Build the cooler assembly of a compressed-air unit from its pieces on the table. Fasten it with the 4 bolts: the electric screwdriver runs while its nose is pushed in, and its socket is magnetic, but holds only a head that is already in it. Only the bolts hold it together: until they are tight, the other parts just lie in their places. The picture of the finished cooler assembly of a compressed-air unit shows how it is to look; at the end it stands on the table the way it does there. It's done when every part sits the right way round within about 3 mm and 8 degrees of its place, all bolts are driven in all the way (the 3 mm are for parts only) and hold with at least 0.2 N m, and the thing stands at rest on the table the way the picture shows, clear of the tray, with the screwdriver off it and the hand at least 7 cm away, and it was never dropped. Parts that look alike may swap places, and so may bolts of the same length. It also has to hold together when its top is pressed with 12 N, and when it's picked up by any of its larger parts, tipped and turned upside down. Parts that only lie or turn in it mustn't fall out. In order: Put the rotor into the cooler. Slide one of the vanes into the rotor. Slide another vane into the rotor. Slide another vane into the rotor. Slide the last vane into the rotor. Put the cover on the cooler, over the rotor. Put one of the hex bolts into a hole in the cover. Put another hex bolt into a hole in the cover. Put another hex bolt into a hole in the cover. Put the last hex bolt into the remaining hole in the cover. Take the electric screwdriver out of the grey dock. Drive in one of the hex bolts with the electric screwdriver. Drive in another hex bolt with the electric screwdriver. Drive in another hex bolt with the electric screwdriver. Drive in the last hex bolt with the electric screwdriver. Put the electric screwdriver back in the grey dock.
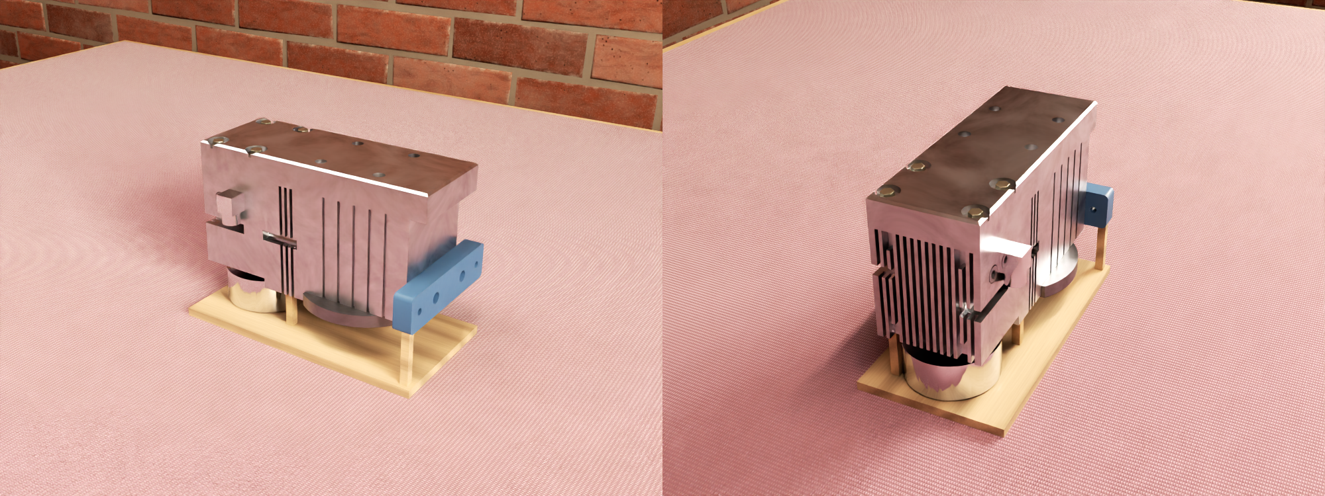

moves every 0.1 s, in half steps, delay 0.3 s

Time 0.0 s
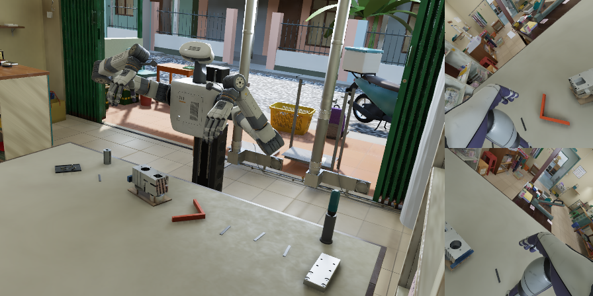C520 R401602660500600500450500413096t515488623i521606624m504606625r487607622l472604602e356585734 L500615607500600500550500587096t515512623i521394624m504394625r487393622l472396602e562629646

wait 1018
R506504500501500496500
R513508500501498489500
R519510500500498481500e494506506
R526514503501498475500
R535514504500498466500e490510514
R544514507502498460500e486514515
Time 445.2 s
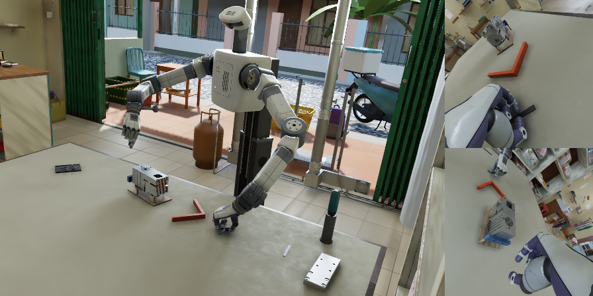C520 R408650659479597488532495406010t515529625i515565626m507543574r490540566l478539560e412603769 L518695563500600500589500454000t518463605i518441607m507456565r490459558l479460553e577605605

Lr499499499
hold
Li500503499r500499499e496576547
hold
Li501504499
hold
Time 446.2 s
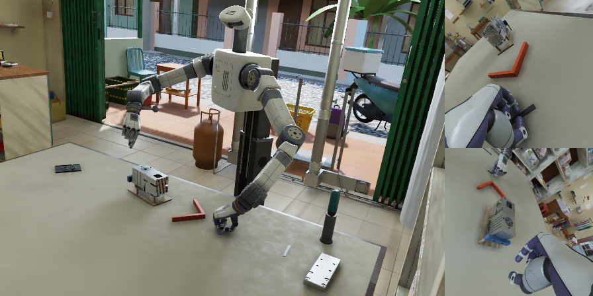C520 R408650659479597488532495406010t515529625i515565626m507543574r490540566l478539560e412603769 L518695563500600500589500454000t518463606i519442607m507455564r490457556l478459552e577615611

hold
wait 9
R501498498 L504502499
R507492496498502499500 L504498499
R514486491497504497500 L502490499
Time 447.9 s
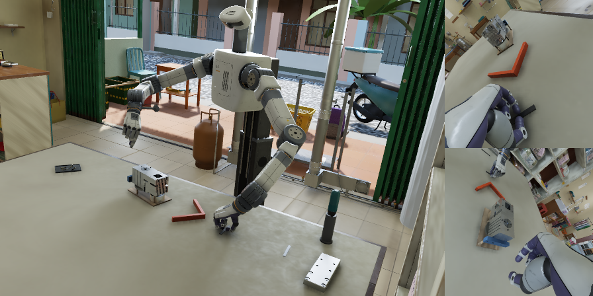C520 R410648658480597487530493405010t515529625i515565626m507543574r490540566l478539560e412603769 L518693563500600500589500453000t518463606i519442608m507455564r490457556l478459552e578613611

R535460479489512493500 L486416509513496496500
R535460479489514491500 L483408512517496495500i500504498
R535460479489514491500 L479404515517496495500e506454479
R535460479487514491500 L476406516517496495500
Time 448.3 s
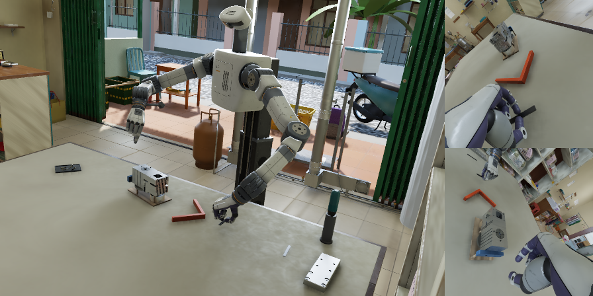C520 R416640654484597481522485404010t515529625i515565626m507543574r490540566l478539560e413603767 L516681564502600504589500454000t518463606i519442608m507455564r490457556l478459552e582607608

R535462479488514493500 L472408519519496494500
R533462479489514493500 L467420523521496494500
R535460477489512491500 L457434532523496493500
R535460477489512491500 L448456541525494492500
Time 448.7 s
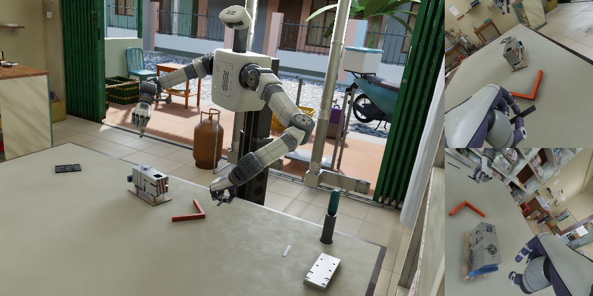C520 R423633650487596475512477404010t515529625i515565626m507543574r490540566l478539560e414605765 L513664567505599514590502457000t518463606i518442608m507455564r490457556l478459552e583600605

R535460477489514493500 L435474553529494491500
R537460476489514493500 L428488560531494491500
R537460476489512491500 L423492561530492489500
R533466477489512493500 L422494560530492489500
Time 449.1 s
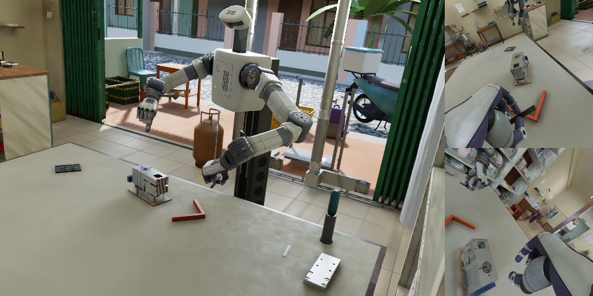C520 R430625645490594469502469405010t515529625i515565626m507543574r490540566l478539560e415608761 L504650574509595530592504461000t518463606i518442608m507455564r490457556l478459552e578599603

R527474479489512493500 L423494561531492491500
R519486481492510494500 L423496561529492491500
R512500484495506497500 L423494561529492491500
R502514487498502499500 L423492563531494491500e442526507
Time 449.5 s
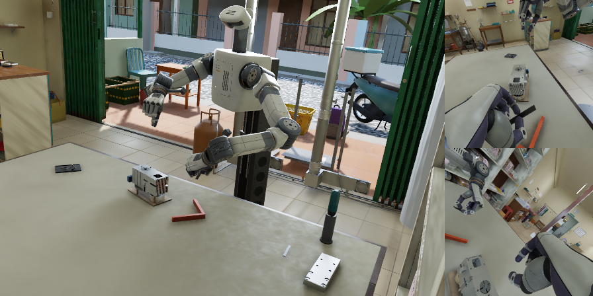C520 R437617640492592462491462408010t515529625i515565626m507543574r490540566l478539560e418610754 L489647587514585550594504466000t518463606i518442608m507455564r490457556l478459552e567606603

R495522491 L421490564531494491500
R494522494e501506504 L421490564529492491500
R494516495 L422490566529492491500t500496499
R495508497 L422492566531492491500
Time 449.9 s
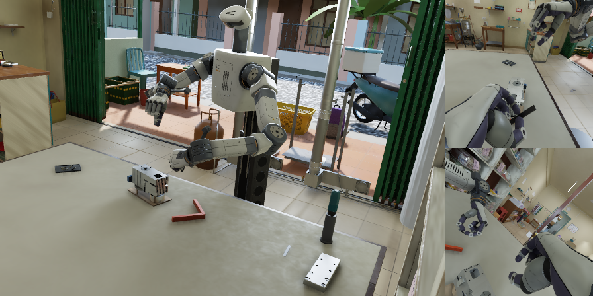C520 R440617636493591459485458410010t515529625i515565626m507543574r490540566l478539560e421614751 L471645603517570570596504472000t518463606i518442608m507455564r490457556l478459552e551614605

R498502499 L423494563531492491500
L430496559528492489500
L439496552524494490500
L450494542519494494500
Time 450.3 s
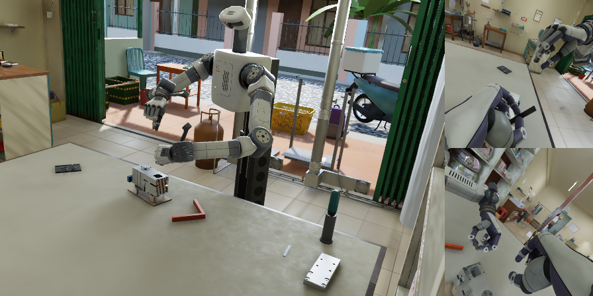C520 R439619635493591459485458410010t515529625i515565626m507543574r490540566l478539560e421614751 L455642617517552584598503478000t517463607i518443608m507455564r490457556l478459552e539620609

L465496530513496496500i501504498
L481498519508498498500
L492500507t501495497
hold
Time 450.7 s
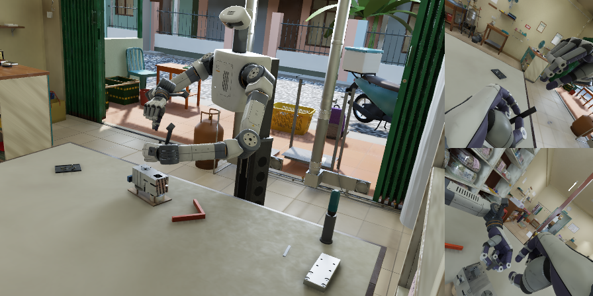C520 R439619635493591459485458410010t515529625i515565626m507543574r490540566l478539560e421614751 L444641626517538591598500482000t517463607i518443608m507455564r490457556l478459552e532623613

hold
hold
hold
hold
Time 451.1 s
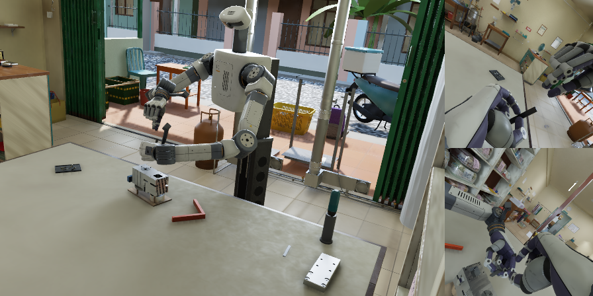C520 R439619635493591459485458410010t515529625i515565626m507543574r490540566l478539560e421614751 L441640629516534592598500483000t517463607i519443608m507455564r490457556l478459552e530624614

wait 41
Lt501495497
hold
hold
hold
hold
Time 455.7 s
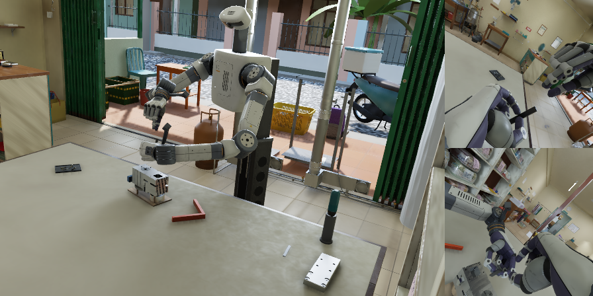C520 R439619635493591459485458410010t515529625i515565626m507543574r490540566l478539560e421614751 L441640629516535592598500483000t518463607i519443608m507455564r490457556l478459552e530624614

hold
Li500503499
hold
hold
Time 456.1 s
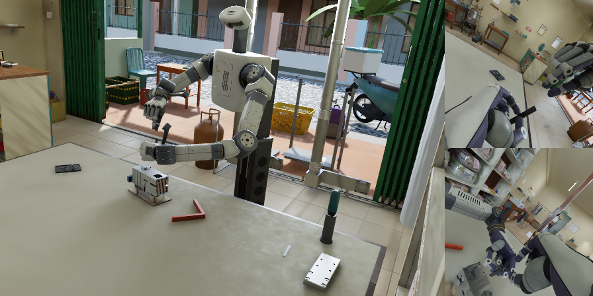C520 R439619635493591459485458410010t515529625i515565626m507543574r490540566l478539560e421614751 L441640629516535592598500483000t518463607i519443608m507455564r490457556l478459552e530624614

Lt501495497i501504498
hold
hold
hold
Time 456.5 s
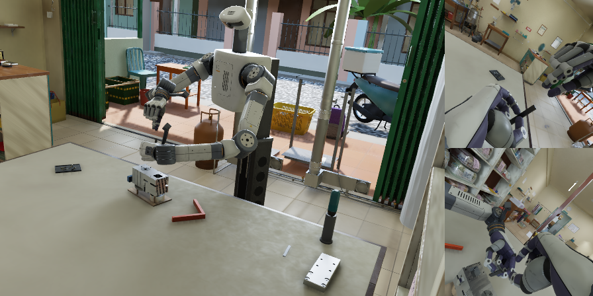C520 R439619635493591459485458410010t515529625i515565626m507543574r490540566l478539560e421614751 L441640629516535592598500483000t518462606i518442608m507455564r490457556l478459552e530624614

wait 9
Lt500496498
hold
hold
hold
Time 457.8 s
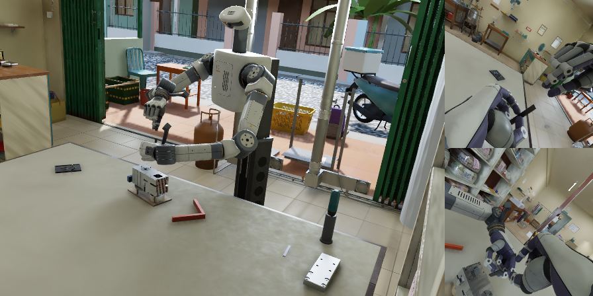C520 R439619635493591459485458410010t515529625i515565626m507543574r490540566l478539560e421614751 L441640629516535592598500483000t518462606i519442608m507455564r490457556l478459552e530624614

hold
Li500504497
hold
hold
Li501504498
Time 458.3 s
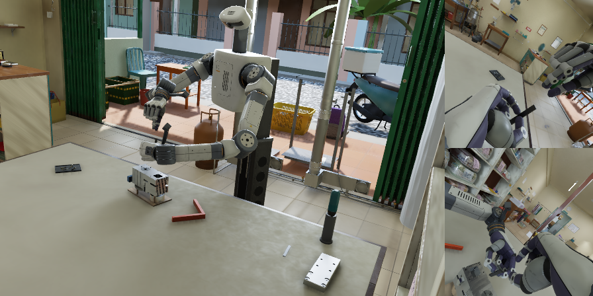C520 R439619635493591459485458410010t515529625i515565626m507543574r490540566l478539560e421614751 L441640629516535592598500483000t518462606i519442608m507455564r490457556l478459552e530624614

hold
hold
hold
hold
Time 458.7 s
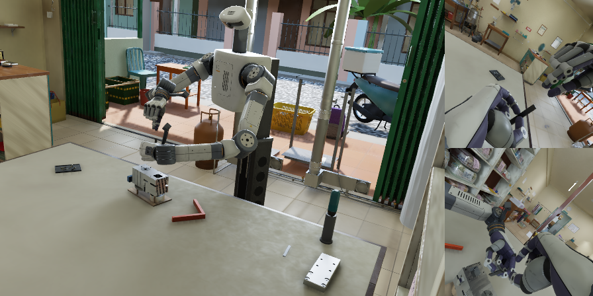C520 R439619635493591459485458410010t515529625i515565626m507543574r490540566l478539560e421614751 L441640629516535592598500483000t518463606i518442608m507455564r490457556l478459552e530624614

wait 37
Li501505497
Lt500496498
hold
hold
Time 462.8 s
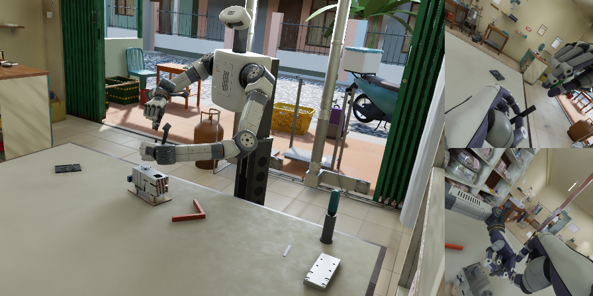C520 R439619635493591459485458410010t515529625i515565626m507543574r490540566l478539560e421614751 L441640629516535592598500483000t518463606i519442608m507455564r490457556l478459552e530624614

Li500504498
hold
hold
hold
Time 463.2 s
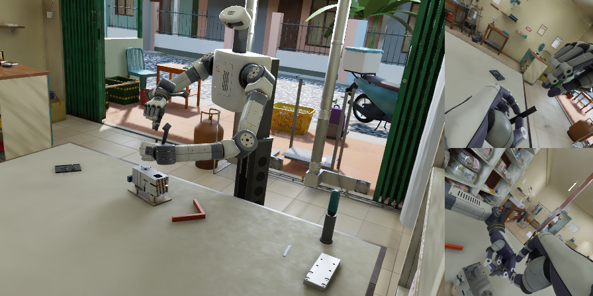C520 R439619635493591459485458410010t515529625i515565626m507543574r490540566l478539560e421614751 L441640629516535592598500483000t518463607i519443607m507455564r490457556l478459552e530624614

hold
hold
Lt500495497
hold
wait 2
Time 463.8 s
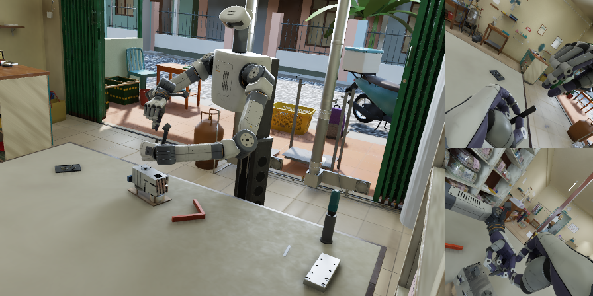C520 R439619635493591459485458410010t515529625i515565626m507543574r490540566l478539560e421614751 L441640629516535592598500483000t518463607i519443607m507455564r490457556l478459552e530624614

hold
hold
hold
hold
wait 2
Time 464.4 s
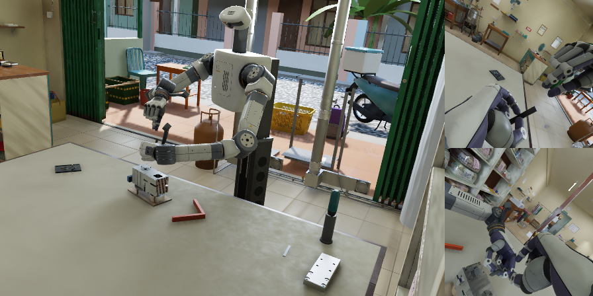C520 R439619635493591459485458410010t515529625i515565626m507543574r490540566l478539560e421614751 L441640629516535592598500483000t517463607i519443607m507455564r490457556l478459552e530624614

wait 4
Li501503499
hold
hold
Li500504498
hold
hold
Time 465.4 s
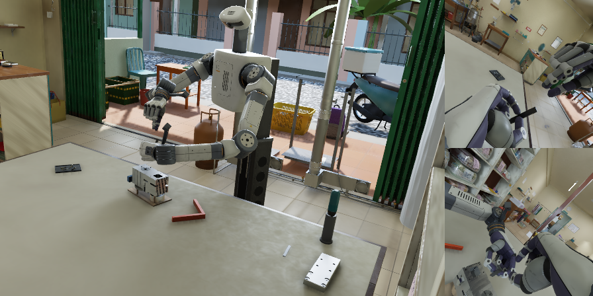C520 R439619635493591459485458410010t515529625i515565626m507543574r490540566l478539560e421614751 L441640629516535592598500483000t517463606i519442608m507455564r490457556l478459552e530624614

hold
Lt501495498
hold
hold
hold
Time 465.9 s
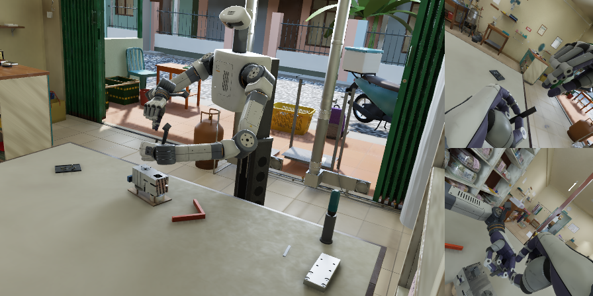C520 R439619635493591459485458410010t515529625i515565626m507543574r490540566l478539560e421614751 L441640629516535592598500483000t517463606i518442608m507455564r490457556l478459552e530624614

Lt501495497
hold
hold
hold
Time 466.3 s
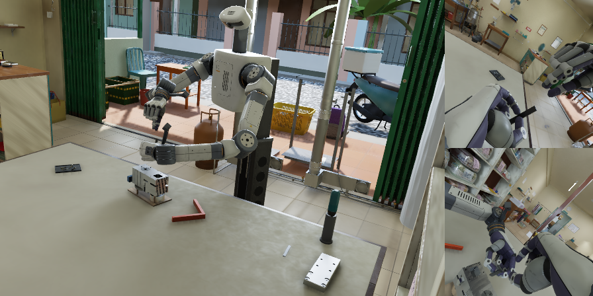C520 R439619635493591459485458410010t515529625i515565626m507543574r490540566l478539560e421614751 L441640629516535592598500483000t517463606i518442608m507455564r490457556l478459552e530624614

hold
hold
hold
hold
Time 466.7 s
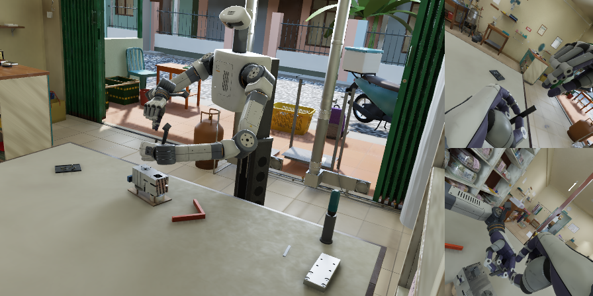C520 R439619635493591459485458410010t515529625i515565626m507543574r490540566l478539560e421614751 L441640629516535592598500483000t518463606i518442608m507455564r490457556l478459552e530624614

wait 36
Lt500495497
hold
hold
hold
hold
hold
hold
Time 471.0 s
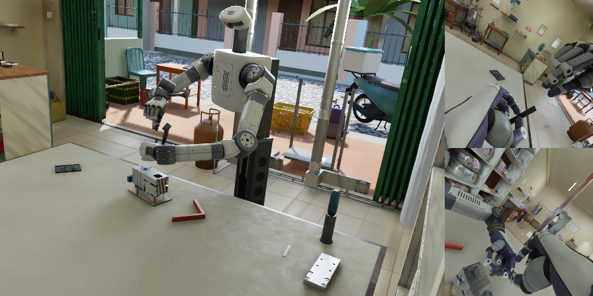C520 R439619635493591459485458410010t515529625i515565626m507543574r490540566l478539560e421614751 L441640629516535592598500483000t517463606i518442608m507455564r490457556l478459552e530624614

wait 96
R502502499498502501500
R504508499
R506516498494500502500
R507524496493500504500 Lt501496498
R511532495491502505500t500502500i500498500
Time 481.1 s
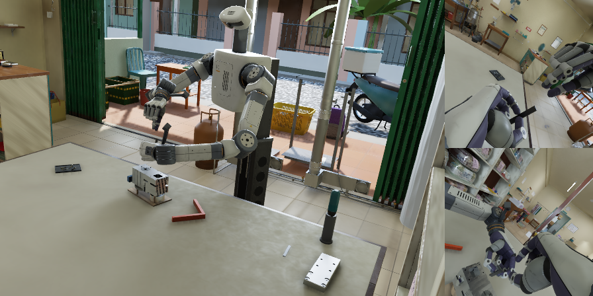C520 R439620635493590458485457411010t515529625i515565626m507543574r490540566l478539560e422615751 L441640629516535592598500483000t517463606i518442608m507455564r490457556l478459552e530624614

R512534492489502505500t500506499i500494499m500500499r500501499l501501499
R510534491491502505500t501510498i501491498m500500497r500500497l501500497
R505530490495502504500i501492498r500500497l501500497
R501526491496502501500t500506498i501494498m500500497r500500497l501500497
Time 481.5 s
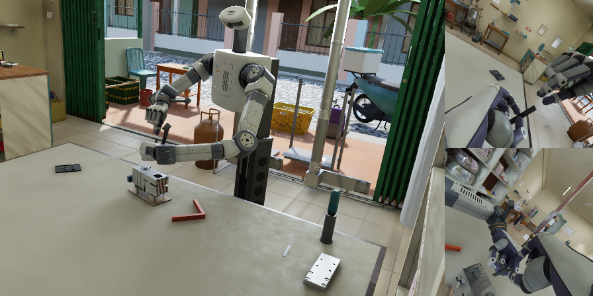C520 R441625634490588454485452413008t515530625i515564626m507543574r490540566l478539560e424619753 L441640629516535592598500483000t518463606i518442608m507455564r490457556l478459552e530624614

R500522492t500504499m500500497r500500497l501500497
R498518492t499494502i499506502m500500502r500500502l500500502
R498512492t499495502i499505502m499500504r500500504l499500504
R499508496t500502500i500499500m499500502r500501502l499500502
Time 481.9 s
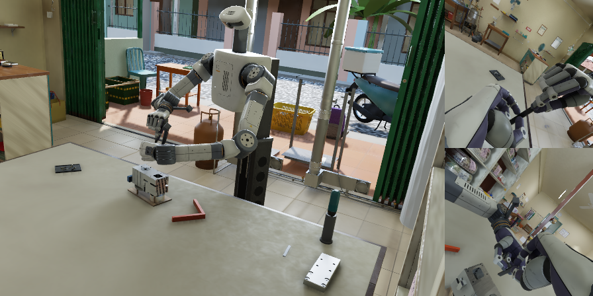C520 R441631632488586450485449415000t516539622i517555623m507543570r490540562l480539556e429625754 L441640629516535592598500483000t518463606i518442608m507455564r490457556l478459552e530624614

Rt500498500i500502500m500500502r500500502l500500502
hold
R500498500
hold
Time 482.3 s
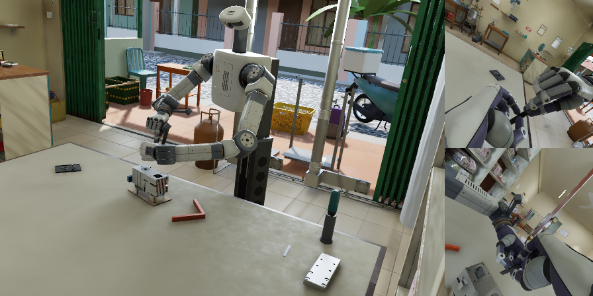C520 R441633631488586450485449416000t515537624i516557624m506543573r490540565l478539559e430625753 L441640629516535592598500483000t518463606i518442608m507455564r490457556l478459552e530624614

Ri500500501
hold
hold
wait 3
Rt500502501i500495500 Lt500496498
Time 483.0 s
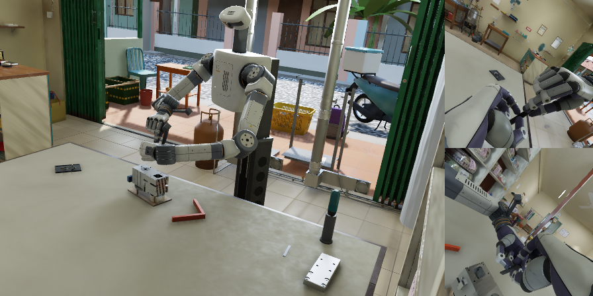C520 R441633631488586450485449416003t515534624i516560626m507543574r490540566l479539560e430625753 L441640629516535592598500483000t518463606i518442608m507455564r490457556l478459552e530624614

Rt500504501i500494500 Lt500498499i500502499
Rt500505500i501493499 Lt500501500i500499500
Rt500506499i501494499 Lt500503500i500497500
Rt500506500 Lt500506501i499495500
Rt500502499i500498499 Lt500508501i499493500m500501504r500501502l500501502
Rt501506498i501494498m500500499r500501499l500500498 Lm500501507r500503504l500500503
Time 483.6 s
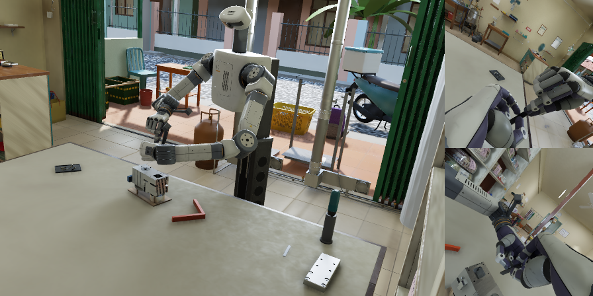C520 R441633631488586450485449416000t515537625i516554626m507543574r490540566l479539560e430625753 L441640629516535592598500483000t518463606i518442608m507455564r490457556l478459552e530624614

Rt501510496i502489496m500500497r500500497 Lt500503500m500501507r500502506l501502505
Rt501511496i502489496l501500497 Lt500501499m499500505l500500503
Rt501512496i502489496m500500497r500500497 L498498494m499500503l500500502
Rm500500497r500500497l501501497 L498494486m500500502r500500502l500500502
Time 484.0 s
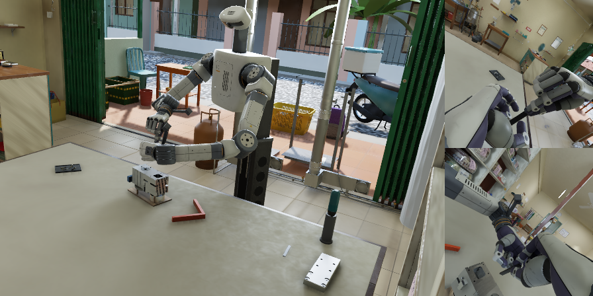C520 R441633631488586450485449416000t515539624i517553625m507543573r490540565l479539558e430625753 L441640629516535592598500483010t518471607i517435608m507457570r490460561l478459555e530624614

Rm500500497r500500497 L495488470r500500502
Rm500500497r500500497l500500498 L491484457m500500501r500500502
Rm500500497r500500497l500500498 L489480445r500500502l500500501
Rt502511496m500500497l500500498 L489478443l500501501
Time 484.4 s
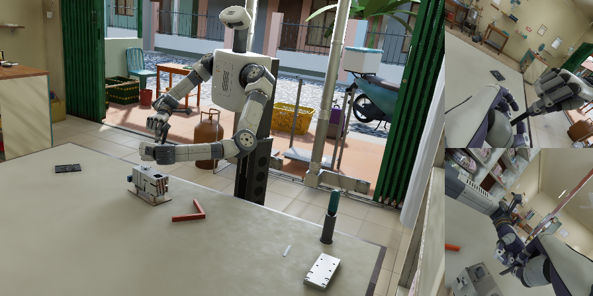C520 R441633631488586450485449416000t515540624i517552626m507543569r490540562l479539556e430625753 L441640627516535592598500483011t518471606i517434608m506457573r490460564l478460558e529623614

Ri501488495m500500497r500501498l500501498 L493482458l501501501
hold
Rm500501498r499501498l500501499
Ri502489496r499501499l500501499
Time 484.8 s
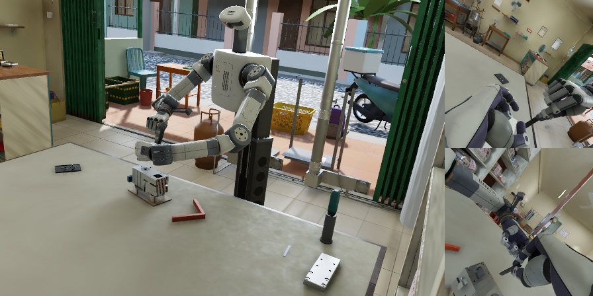C520 R441633631488586450485449416000t515540624i517552626m507543566r491540558l479540553e430625753 L439635616516534593599500483011t518471606i517434608m506457574r490460566l478461559e523617611

Rm500501499
Rm500501499r500502499l500501499
hold
hold
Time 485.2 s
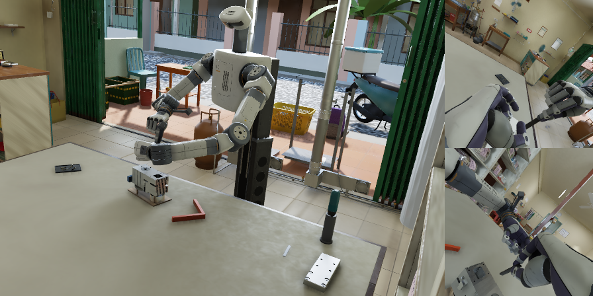C520 R441633631488586450485449416000t515540624i517552625m507545563r490541557l478541551e430625753 L439635615516535592598500483011t518471606i517434608m506457574r490460566l479461560e521616611

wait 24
Rt503511496
hold
hold
Rt502511496
hold
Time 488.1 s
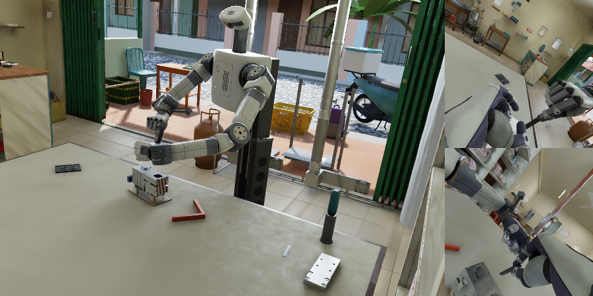C520 R441633631488586450485449416000t515539624i517552625m507545563r490543556l478542551e430625753 L439635615516535592598500483011t518471606i517434608m506457574r490460566l479461560e521616611

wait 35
L498496494
L498488486
L502480479499498498500
R498502501499502498500 L508474472499494496500
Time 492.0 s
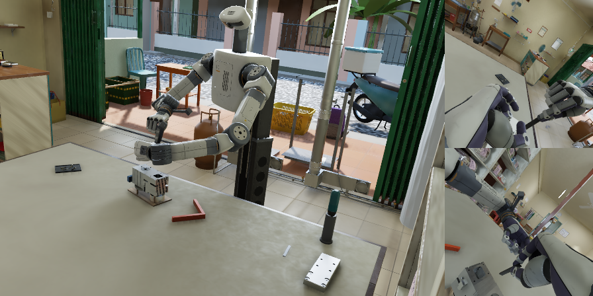C520 R441633631488586450485449416000t515539624i517552625m507545563r490543556l478542551e430625753 L439635615516535592598500483011t518471606i517434608m506457574r490460566l479461560e521616611

R496504501500504494500 L521472466498488492500
R490506503503508489500 L535472464496482489500
R484510503503512482500 L551476470495476485500
R476516505505516475500 L563482479494472481500
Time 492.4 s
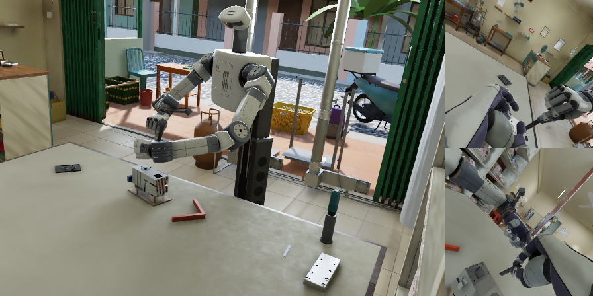C520 R441633631488586450484449416000t515539624i517552625m507545563r490543556l478542551e430626753 L439631610514535593599498486011t518471606i517434608m506457574r490460566l479461560e521614609

R471518507506520471500 L568486483494470479500
R469518507505522469500 L568488483494470479500e616480483
R468520506505522467500 L566488482494470481500
R468520506505524469500 L566486482494470481500
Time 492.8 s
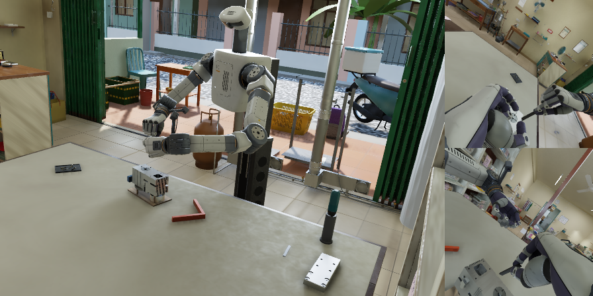C520 R437636632496588453469454417000t515539624i517552625m507545563r490543556l478542551e431627754 L450627605502538593599486504011t518471606i517434608m506457574r490460566l479461560e538614605

R468520506507524469500 L566484482494470481500
R468518506507522469500 L568486483494470481500
R466518506505522467500 L569486481494470479500
R469520507505522469500 L568486481494470479500
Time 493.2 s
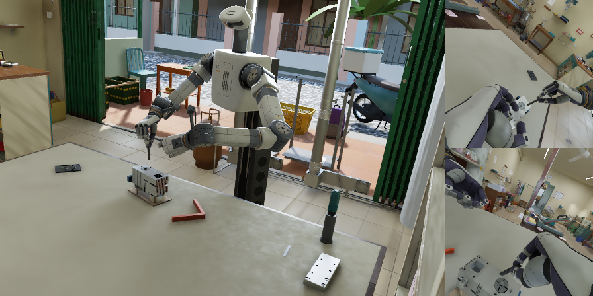C520 R431640633509589456447467422000t515539624i517552625m507545563r490543556l478542551e434629753 L463624601488543590593473526011t518471606i517434608m506457574r490460566l479461560e561609602

R475520508504518474500i502488495 L558488484495476483500e575386498
R483516505503514482500 L539492492496484489500e546406500
R487514504503510489500 L526494496497488490500e527496515
R488512502503508489500t501511497i502489496 L527494492497486490500e525554526
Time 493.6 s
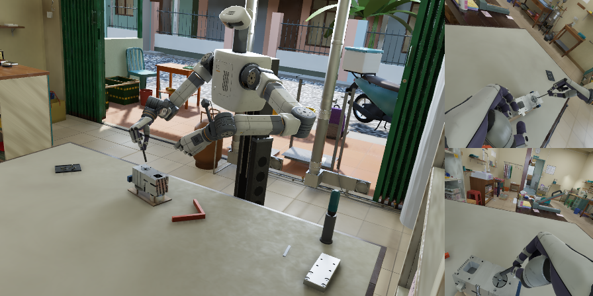C520 R425644635524587457429486431000t515539624i517552625m507545563r490543556l478542551e436631752 L478621597475550583579461548011t518471606i517434608m506457574r490460566l479461560e585587602

R490514501503506489500 L538498488496482489500
R490512501501506491500 L552492486495478485500
R491516505502506493500t502511496 L563488487494474481500
R495514504 L565484486494472481500
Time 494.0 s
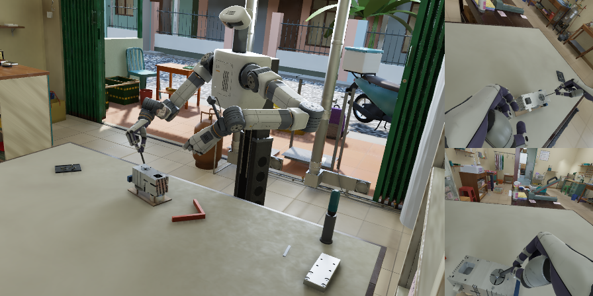C520 R423647635529585457424494436000t515539625i517552625m507545562r490543556l478542551e437632752 L484620595470554579570457557011t518471606i517434608m506457574r490460566l479461560e591589606

R498508501 L564484484492470480500
L562486483494470479500
L560486484494472479500
L552488486495476483500
